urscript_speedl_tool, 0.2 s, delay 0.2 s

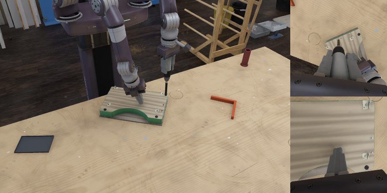R -27 827 1015, 27 95 13, 96 -25 -13, 0. L 96 648 1022, 0 100 0, -72 0 -69, 32. Base. Camera 899, 0 62 78, 100 1 0

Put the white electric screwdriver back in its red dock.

speedl(in_tool([0.139, -0.014, 0.015, 0.50, -0.15, 0.09]), a=5) # right
rq_move(255) # right
speedl(in_tool([0.060, -0.215, -0.013, -0.01, -0.01, -1.41]), a=5) # left
rq_move(196) # left
set_base([0.000, 0.000, 0.00])
